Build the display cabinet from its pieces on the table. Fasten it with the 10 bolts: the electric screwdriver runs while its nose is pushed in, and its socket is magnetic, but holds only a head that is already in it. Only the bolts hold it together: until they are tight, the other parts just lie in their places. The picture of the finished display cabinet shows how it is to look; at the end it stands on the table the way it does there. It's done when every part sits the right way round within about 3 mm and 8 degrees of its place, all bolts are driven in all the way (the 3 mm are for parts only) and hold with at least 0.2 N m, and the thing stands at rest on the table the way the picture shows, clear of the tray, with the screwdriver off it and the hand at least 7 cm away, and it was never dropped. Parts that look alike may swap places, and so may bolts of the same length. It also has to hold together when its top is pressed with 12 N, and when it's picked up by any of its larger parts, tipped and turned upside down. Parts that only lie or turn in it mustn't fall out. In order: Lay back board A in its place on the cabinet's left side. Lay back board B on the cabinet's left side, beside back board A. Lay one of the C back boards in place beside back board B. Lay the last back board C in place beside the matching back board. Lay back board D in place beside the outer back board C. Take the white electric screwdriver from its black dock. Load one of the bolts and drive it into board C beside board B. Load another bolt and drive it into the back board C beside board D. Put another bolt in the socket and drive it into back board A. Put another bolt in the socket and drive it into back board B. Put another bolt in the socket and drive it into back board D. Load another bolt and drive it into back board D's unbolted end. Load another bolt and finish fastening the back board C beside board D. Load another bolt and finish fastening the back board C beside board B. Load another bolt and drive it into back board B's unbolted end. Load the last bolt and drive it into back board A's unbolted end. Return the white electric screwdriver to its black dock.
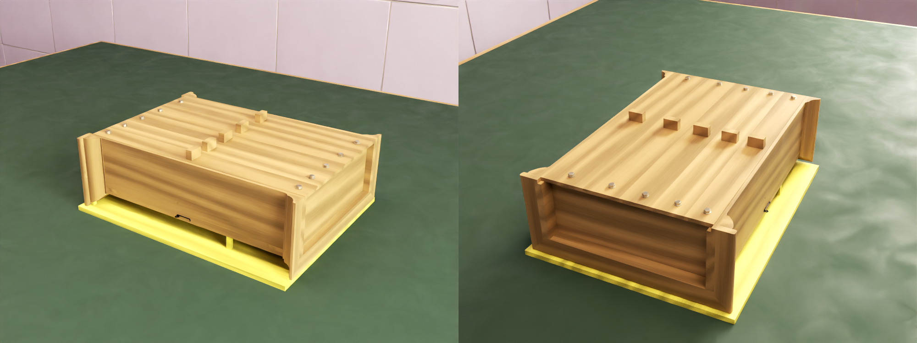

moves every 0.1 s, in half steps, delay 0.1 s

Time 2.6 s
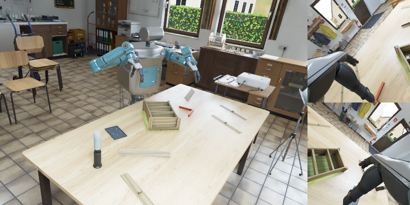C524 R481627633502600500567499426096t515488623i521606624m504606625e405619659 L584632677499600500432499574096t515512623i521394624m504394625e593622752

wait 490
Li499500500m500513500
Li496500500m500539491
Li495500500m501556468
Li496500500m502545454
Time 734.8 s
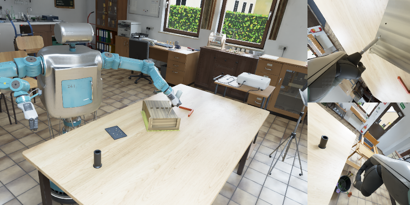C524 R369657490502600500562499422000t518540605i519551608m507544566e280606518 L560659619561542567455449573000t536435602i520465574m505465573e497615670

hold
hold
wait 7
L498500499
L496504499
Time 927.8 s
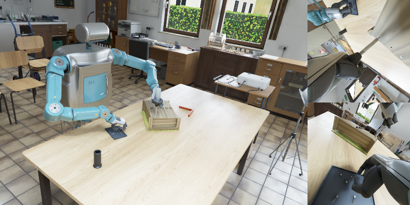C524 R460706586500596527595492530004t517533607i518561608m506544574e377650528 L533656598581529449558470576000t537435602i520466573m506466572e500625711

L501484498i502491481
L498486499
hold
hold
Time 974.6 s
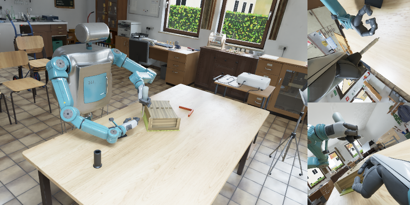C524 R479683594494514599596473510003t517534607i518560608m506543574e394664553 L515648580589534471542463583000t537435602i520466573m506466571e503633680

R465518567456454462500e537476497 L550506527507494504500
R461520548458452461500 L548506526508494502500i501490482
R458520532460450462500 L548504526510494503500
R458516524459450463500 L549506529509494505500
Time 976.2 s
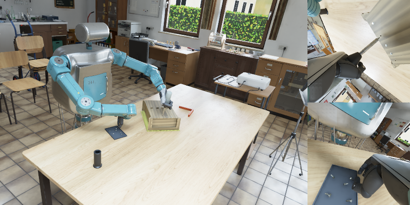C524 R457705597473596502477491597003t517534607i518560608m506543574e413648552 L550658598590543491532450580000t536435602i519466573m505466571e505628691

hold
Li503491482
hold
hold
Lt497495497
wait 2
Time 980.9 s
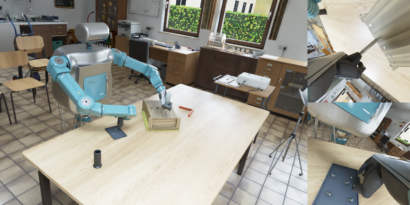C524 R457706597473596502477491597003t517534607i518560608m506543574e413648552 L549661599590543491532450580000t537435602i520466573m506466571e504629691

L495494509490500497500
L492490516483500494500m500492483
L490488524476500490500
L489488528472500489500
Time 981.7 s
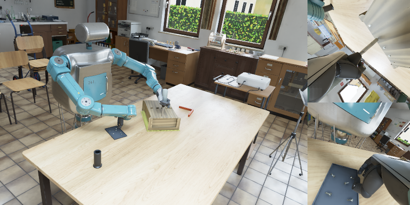C524 R457706597474596502477491597003t517534607i518560608m506543574e413648552 L546658606594529481528470591000t537435602i520466573m505466571e499634707

L497508501500500500500
L499512502
R500500500 L500514500
L500514500m501492483
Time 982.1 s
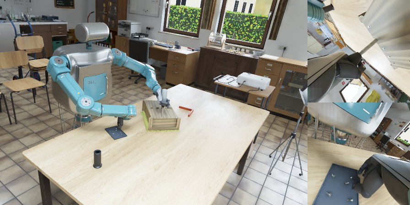C524 R457706597474596502477491597003t517534607i518560608m506543574e413648552 L546658606594529481528471591000t537435602i519466572m505466571e498634708

L500514500
L501514503
hold
hold
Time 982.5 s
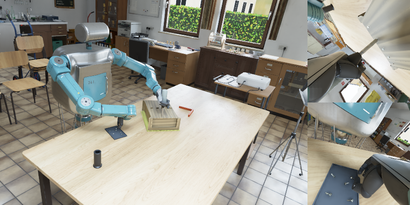C524 R457706597474596502477491597003t517534607i518560608m506543574e413648552 L546659606594529481528471591000t537435602i519466572m505466571e498634708

hold
hold
hold
hold
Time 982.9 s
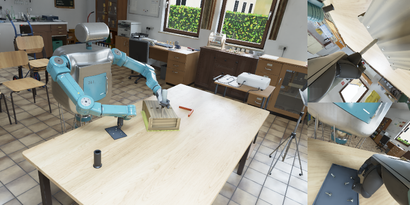C524 R457706597474596502477491597003t517534607i518560608m506543574e413648552 L546659606594530481528471591000t537435602i519466572m505466571e498634708

hold
hold
hold
L499512502m502491483
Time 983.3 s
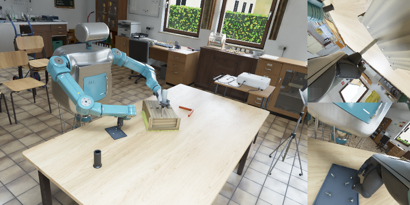C524 R457706597474596502477491597003t517534607i518560608m506543574e413648552 L546659606594530481528471591000t537435602i519466572m505466571e498634708

L500512500
L498512499
hold
hold
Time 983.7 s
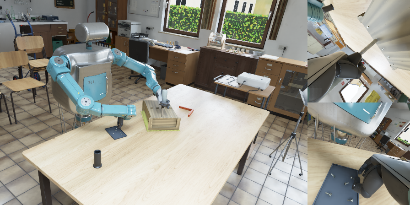C524 R457706597474596502477491597003t517534607i518560608m506543574e413648552 L546659606594529481528470591000t537435602i519466572m506466571e498634707

hold
hold
Lm501491483
hold
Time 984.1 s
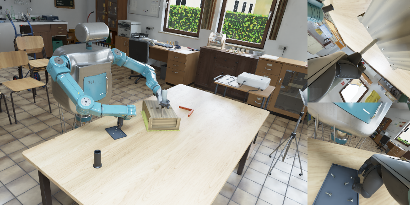C524 R457706597474596502477491597003t517534607i518560608m506543574e413648552 L546659606594529481528470591000t537435602i519466572m506466571e498634707

hold
hold
hold
L499510502i501490482
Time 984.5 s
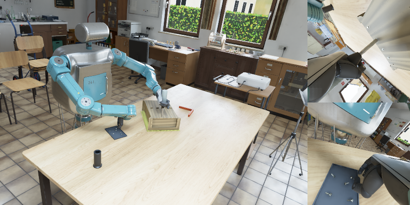C524 R457706597474596502477491597003t517534607i518560608m506543574e413648552 L546659606594529481528470591000t537435602i519466572m506466571e498634707

L501512503
Lm500492483
hold
hold
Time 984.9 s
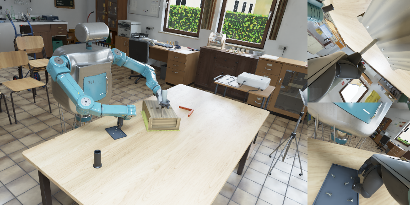C524 R457706597474596502477491597003t517534607i518560608m506543574e413648552 L546660606594530481528471591000t536435602i519466573m505466571e498634708

L500510500i502490482
hold
hold
hold
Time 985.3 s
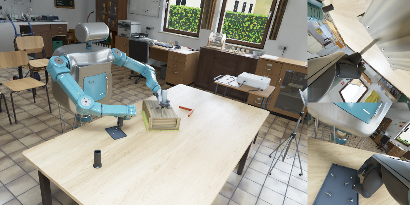C524 R457706597474596502477491597003t517534607i518560608m506543574e413648552 L546660606594530481528471591000t536435602i519466573m505466571e498634707

hold
Lm501492483
Li503491482
hold
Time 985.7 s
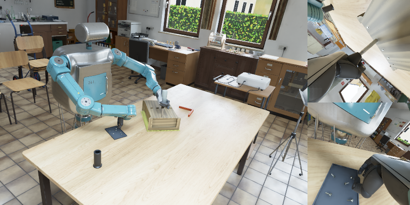C524 R457706597474596502477491597003t517534607i518560608m506543574e413648552 L546660606594530481528471591000t536435602i519466572m505466571e498634707

L499512502
hold
L500510500m501491483
hold
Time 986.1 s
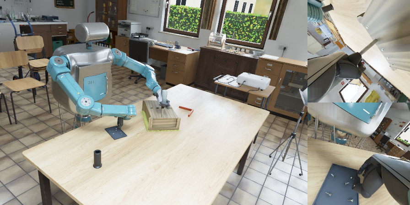C524 R457706597474596502477491597003t517534607i518560608m506543574e413648552 L546660606594530481528470591000t537435602i520466572m505466571e498634707

hold
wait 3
L499506502
L499500502
L500498500
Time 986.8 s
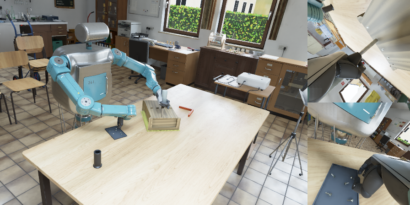C524 R457706597474596502477491597003t517534607i518560608m506543574e413648552 L546659606594530481528470591000t537435602i520466572m505466571e498634707

L499500502
L499500502
hold
L500494500
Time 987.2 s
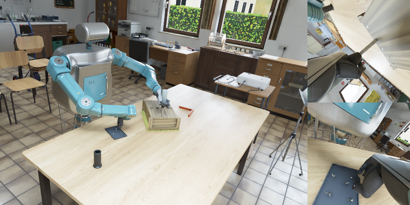C524 R457706597474596502477491597003t517534607i518560608m506543574e413648552 L546659606594529481528470591000t537435602i520466572m505466571e498634708

L498486499
L498476499
L500470500t497495498i502490483
L500480500
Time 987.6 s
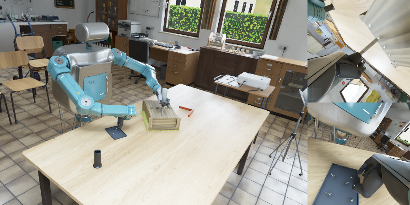C524 R457706597474596502477491597003t517534607i518560608m506543574e413648552 L546655606594528481528470591000t537435602i520466572m506466571e499632708

L500492500
hold
hold
Lt497495497
hold
hold
hold
hold
hold
hold
hold
hold
hold
hold
hold
Li502491482
hold
hold
hold
hold
hold
hold
hold
Lt497496497
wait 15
Lt497497499
hold
hold
hold
hold
hold
hold
hold
hold
Li501490482
hold
hold
hold
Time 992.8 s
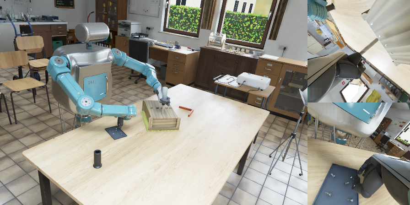C524 R457706597473596502477491597003t517534607i518560608m506543574e413648552 L546654606594528481528470591000t537435602i520466572m505466571e499632708

hold
hold
Li502491482
hold
hold
hold
hold
Lt498496498
hold
Li503491482
hold
hold
hold
hold
hold
hold
hold
hold
Li502491482
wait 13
R496502499 Lt498495498
R494506500498500499500
R492510499
R494510498
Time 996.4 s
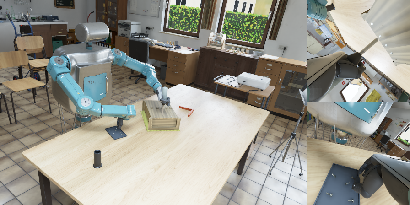C524 R456707597474596502477492597003t517534607i518560608m506543574e412649552 L546654606594528481528470591000t537435602i520466572m505466571e499632708

R494510498 Lt497495497
R494510498
R496510499
R497510501
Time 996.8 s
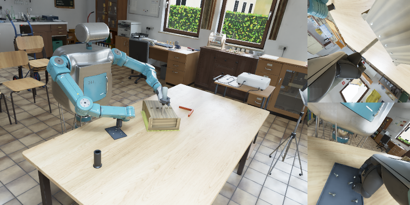C524 R455709596474596502477492597003t517534607i518560608m506543574e411649552 L546654606594528481528470591000t537435602i520466572m505466571e499632708

R499510504
R499510502
R502506501
R502504501
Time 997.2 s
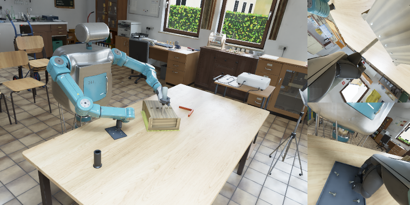C524 R455711597474596502477492597003t517534607i518560608m506543574e412650553 L546654606594528481528470591000t537435602i520466572m505466571e499632708

R502504501
R500504500 Li501491482
R500500500 Lt497495497
hold
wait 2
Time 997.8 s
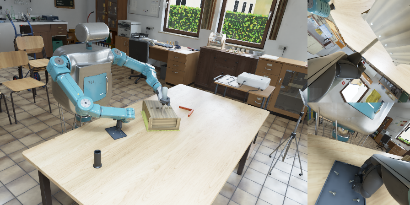C524 R455711597474596502477492597003t518534606i518560608m506543574e412650553 L546654606594528481528470591000t537435602i519466572m505466571e499632708

Li502491482
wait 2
Rt500501500i500498500
Rt500504500i501495500 Lm501491484
Lt497496497
Rt500503500i501495500
Rt500502500i500495500
hold
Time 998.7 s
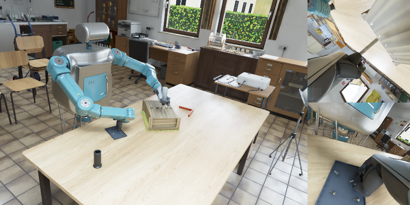C524 R455711597474596502477492597000t518538606i519554608m506543574e412650553 L546654606594528481528470591000t536434601i519466572m505466571e499632708

Rt500502500i500497500
Rt500504500
Rt500501500i500499500
Rt500501499i501497498m500500499 Lt497496499m501492483
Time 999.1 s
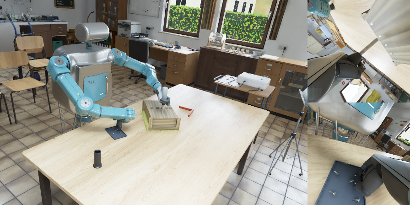C524 R455711597474596502477492597000t518539607i519552609m506543574e412650553 L546654606594528481528470591000t536434601i519466572m505466571e499632708

Rt500502498i501496497m500500497
R498496499t500503498i501496497
R499490497m500500497 Lt497496498
R498484499m500500497 Li503491482
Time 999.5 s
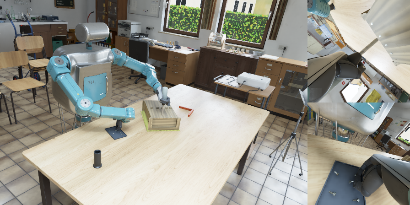C524 R455710597474596502477492597000t518539607i519552608m506544571e412650553 L546654606594528481528470591000t536435602i519466572m505466571e499632708

R497480501m500500497
R497486501m500500497
Rm500500497
hold
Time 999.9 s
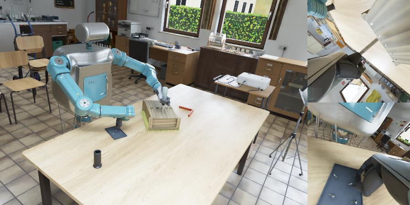C524 R455708597474597502477492597000t518539607i519552608m507544567e411649551 L546654606594528481528470591000t536435602i520466572m506466571e499632708

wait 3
Li502491482
Lt497495497m500492483
hold
hold
Ri500496498
Lm501492483
hold
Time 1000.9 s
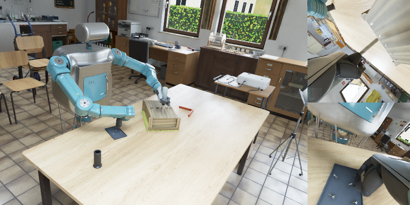C524 R455708597474596502477492597000t518539607i519552608m507544566e411649551 L546654606594528481528470591000t536435602i519466572m505466571e499632708

hold
Lt498496497
Rt501503498
hold
hold
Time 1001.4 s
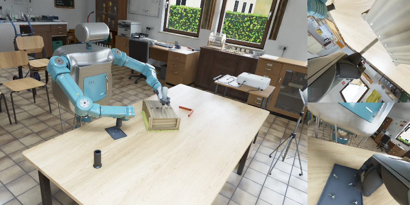C524 R455708597474596502477492597000t518539607i519551608m507544566e411649551 L546654606594528481528470591000t537434601i519466572m505466571e499632708

hold
hold
hold
Lt498496499
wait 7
Lt497495497m501492482
hold
hold
hold
hold
hold
R497498501501506503500
R494496500503512505500
